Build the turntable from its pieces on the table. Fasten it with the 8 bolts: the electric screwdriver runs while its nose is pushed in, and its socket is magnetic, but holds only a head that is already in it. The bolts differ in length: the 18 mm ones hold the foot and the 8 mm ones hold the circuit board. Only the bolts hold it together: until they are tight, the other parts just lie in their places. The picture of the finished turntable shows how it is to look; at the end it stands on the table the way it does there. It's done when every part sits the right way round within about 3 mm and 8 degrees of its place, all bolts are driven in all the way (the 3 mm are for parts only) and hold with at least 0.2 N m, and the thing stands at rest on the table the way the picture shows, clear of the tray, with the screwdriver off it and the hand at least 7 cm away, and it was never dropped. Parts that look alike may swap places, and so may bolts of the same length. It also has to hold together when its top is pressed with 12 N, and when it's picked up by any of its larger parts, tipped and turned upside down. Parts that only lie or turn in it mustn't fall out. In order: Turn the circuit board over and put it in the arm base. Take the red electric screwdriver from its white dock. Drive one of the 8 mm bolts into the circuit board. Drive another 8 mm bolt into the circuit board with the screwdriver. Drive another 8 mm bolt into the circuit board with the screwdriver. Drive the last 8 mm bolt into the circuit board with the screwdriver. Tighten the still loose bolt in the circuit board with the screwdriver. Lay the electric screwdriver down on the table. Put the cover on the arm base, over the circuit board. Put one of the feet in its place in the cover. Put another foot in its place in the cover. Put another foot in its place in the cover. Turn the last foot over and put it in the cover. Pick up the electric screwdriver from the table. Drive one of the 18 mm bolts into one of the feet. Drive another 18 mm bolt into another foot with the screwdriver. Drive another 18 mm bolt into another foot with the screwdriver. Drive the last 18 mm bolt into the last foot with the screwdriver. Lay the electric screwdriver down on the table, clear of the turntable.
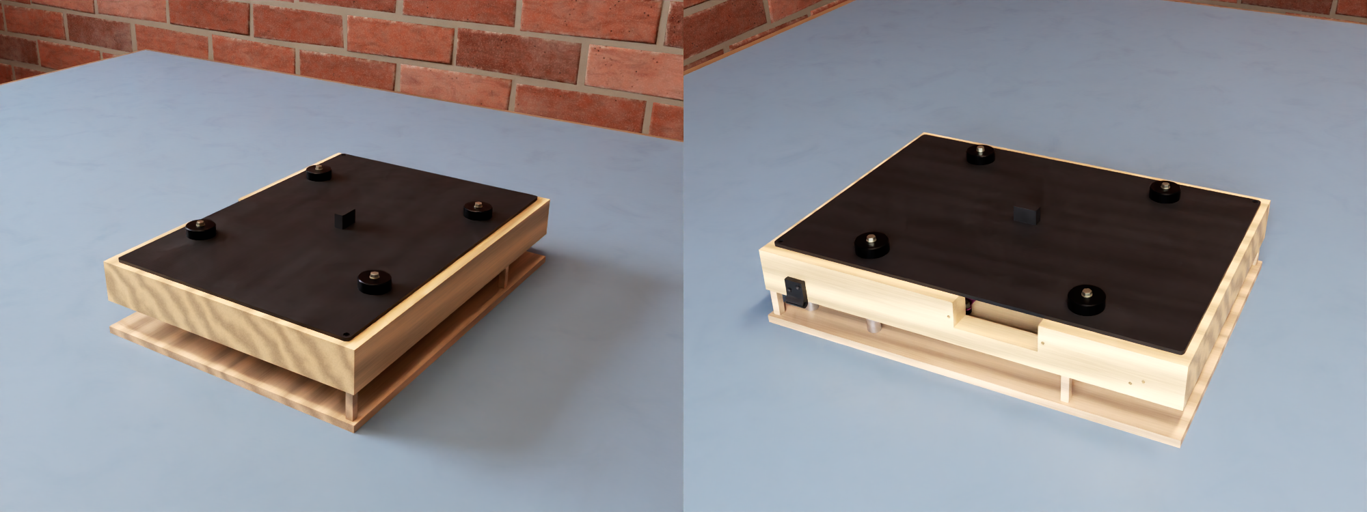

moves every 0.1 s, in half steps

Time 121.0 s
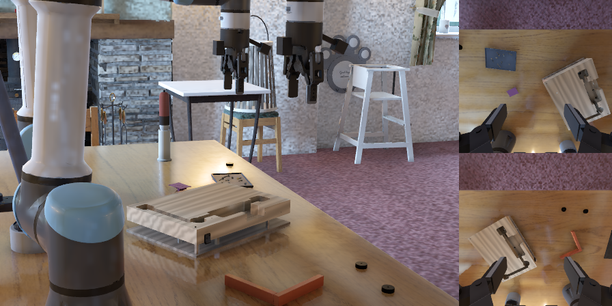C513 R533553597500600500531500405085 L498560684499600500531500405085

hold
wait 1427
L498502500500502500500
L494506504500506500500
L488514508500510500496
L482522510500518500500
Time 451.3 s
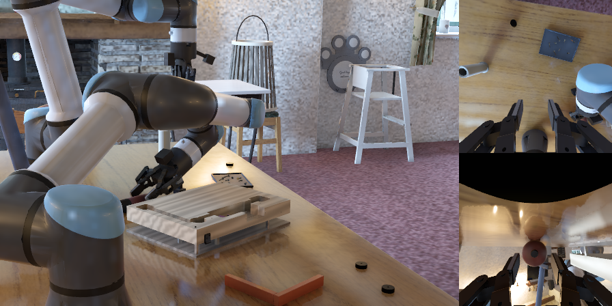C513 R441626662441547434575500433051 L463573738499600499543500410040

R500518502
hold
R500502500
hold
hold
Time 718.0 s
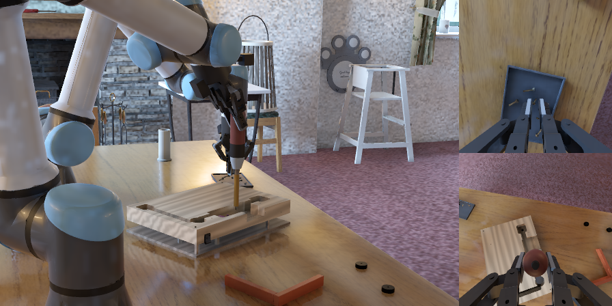C513 R500567609541588523549500413033 L500626735499600499591501541011

hold
hold
hold
hold
hold
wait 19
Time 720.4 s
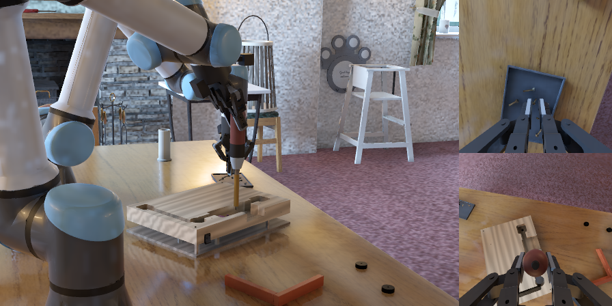C513 R500567609541588523549500413033 L500626735499600499591501541011

hold
hold
hold
hold
hold
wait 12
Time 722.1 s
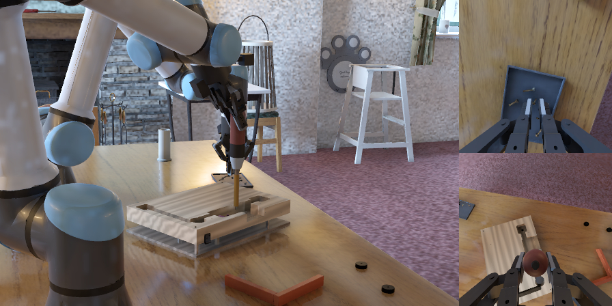C513 R500567609541588523549500413033 L500626735499600499591501541011

hold
hold
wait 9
R500500500
R500504502
R500508502
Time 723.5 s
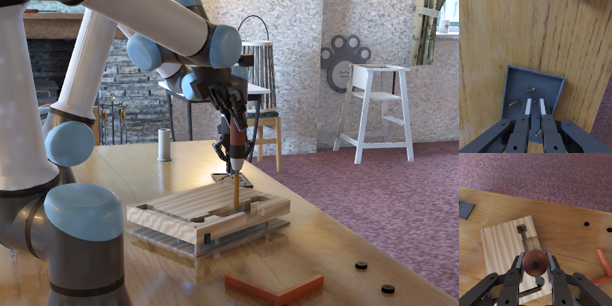C513 R500568609541588523549500413033 L500626735499600499591501541011

R500508502
R498508502
R498508500
R500508500
R500508500
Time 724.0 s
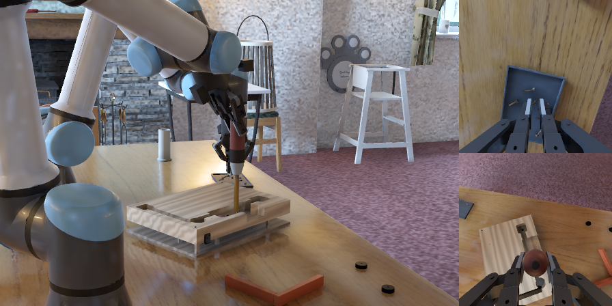C513 R500570609541588523549500413033 L500626735499600499591501541011

R498508500
R498508502
R500508502
R500506500
R500502498
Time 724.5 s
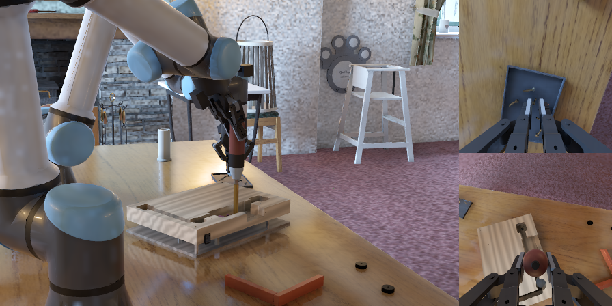C513 R499573609541588523549500413033 L500626735499600499591501541011

R500502498
R500504498
R500504498
R502504498
R502504498
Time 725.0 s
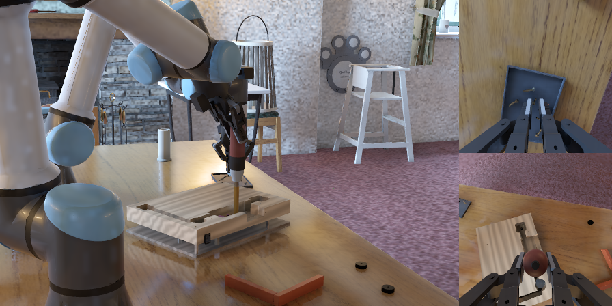C513 R500574609541588523549500413033 L500626735499600499591501541011

R500502498
R500498500
hold
R500498500
hold
hold
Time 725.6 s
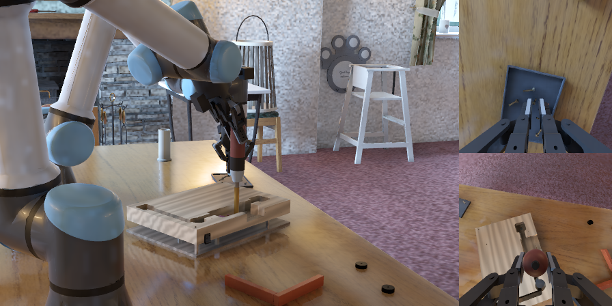C513 R500574609541588523549500413033 L500626735499600499591501541011

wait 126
R498496500
hold
R498496498
R500500498
R500502498
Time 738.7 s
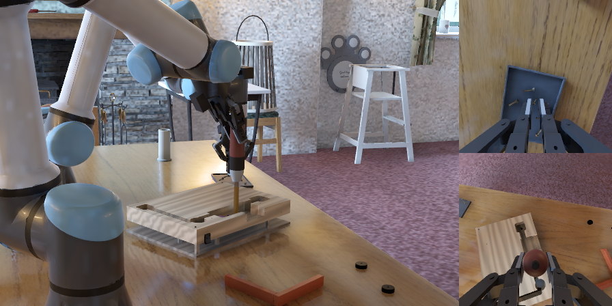C513 R500574609541588523549500413033 L500626735499600499591501541011

R500502500
R500498500
hold
hold
hold
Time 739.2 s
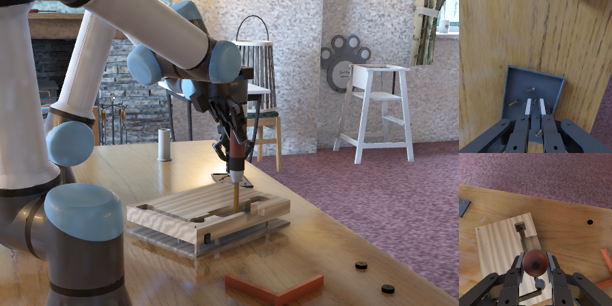C513 R500574608541588523549500413033 L500626735499600499591501541011

hold
hold
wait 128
R500498502
hold
R500500500
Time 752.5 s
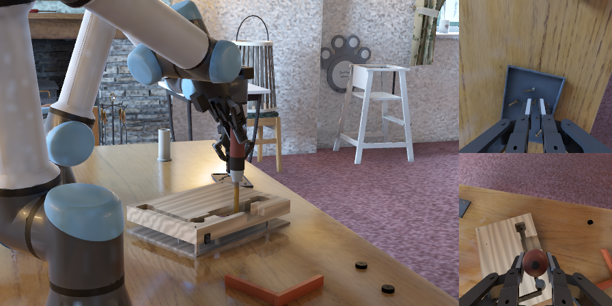C513 R500574609541588523549500413033 L500626735499600499591501541011

hold
hold
hold
hold
hold
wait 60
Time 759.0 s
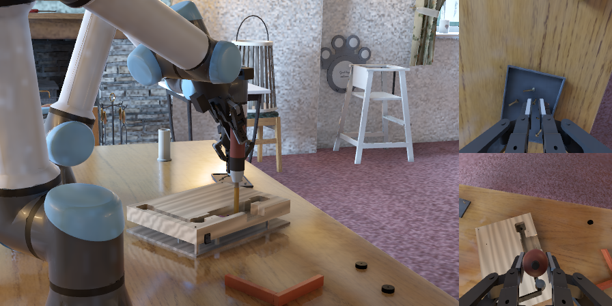C513 R500574609541588523549500413033 L500626735499600499591501541011

hold
hold
hold
hold
hold
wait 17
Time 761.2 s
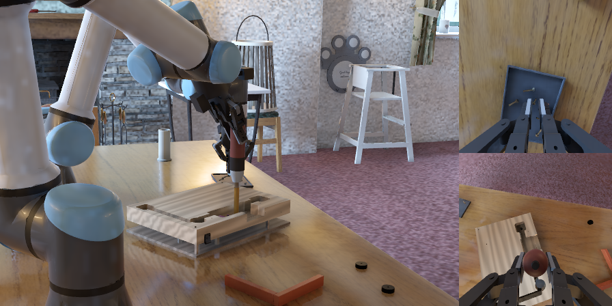C513 R500574609541588523549500413033 L500626735499600499591501541011

hold
hold
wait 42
R500502500
R500508500
R500512500
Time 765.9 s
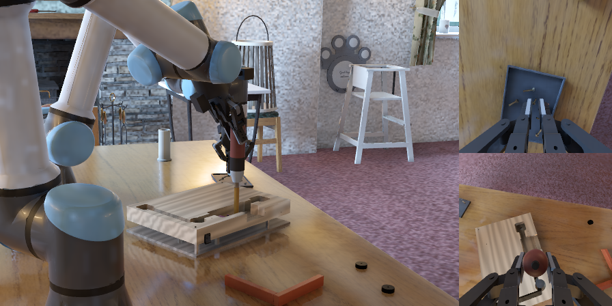C513 R500575609541588523549500413033 L500626735499600499591501541011

hold
hold
hold
R500508500
R500510500
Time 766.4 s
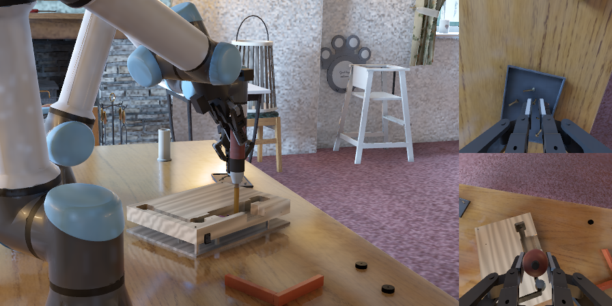C513 R500575609541588523549500413033 L500626735499600499591501541011

hold
hold
hold
R500510500
hold
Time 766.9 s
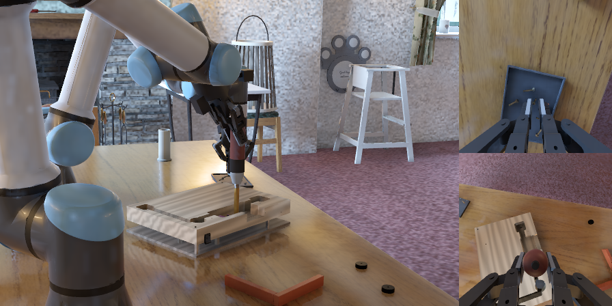C513 R500576609541588523549500413033 L500626735499600499591501541011

hold
hold
hold
R500510500
hold
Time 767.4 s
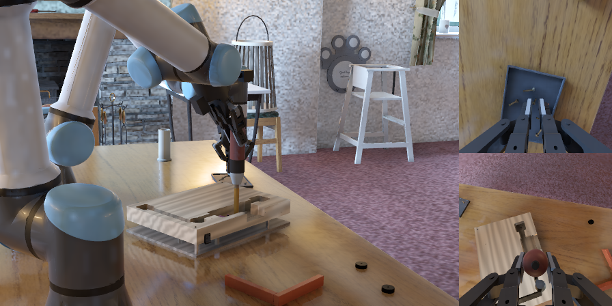C513 R500576609541588523549500413033 L500626735499600499591501541011

hold
hold
R500510500
hold
hold
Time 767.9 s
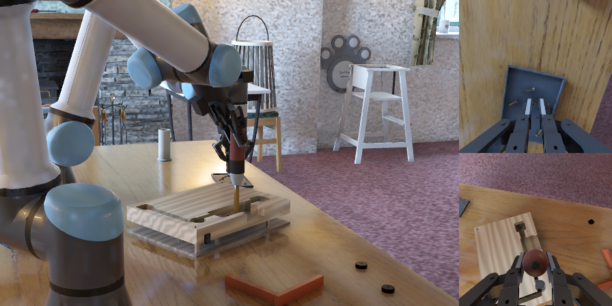C513 R500576609541588523549500413033 L500626735499600499591501541011

hold
R500510500
hold
hold
hold
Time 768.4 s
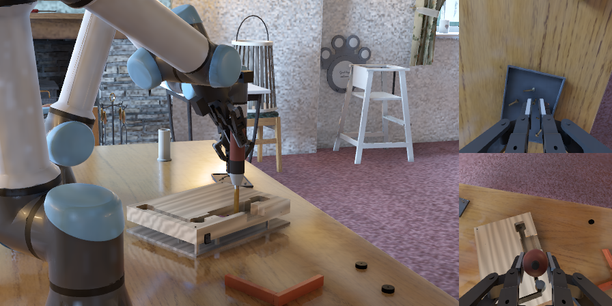C513 R500576609541588523549500413033 L500626735499600499591501541011

hold
R500510500
hold
hold
hold
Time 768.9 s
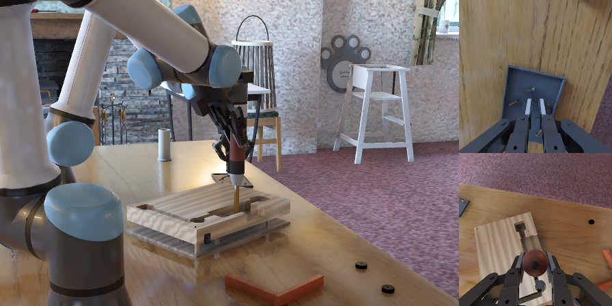C513 R500576609541588523549500413033 L500626735499600499591501541011

hold
hold
hold
hold
hold
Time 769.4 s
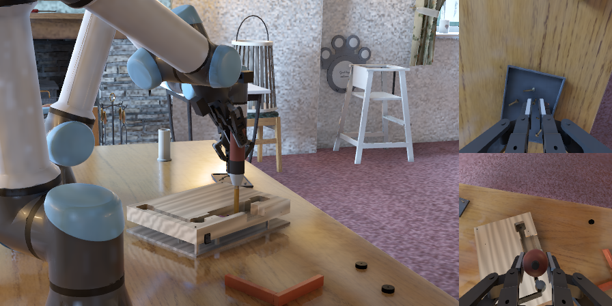C513 R500576609541588523549500413033 L500626735499600499591501541011

hold
hold
hold
hold
hold
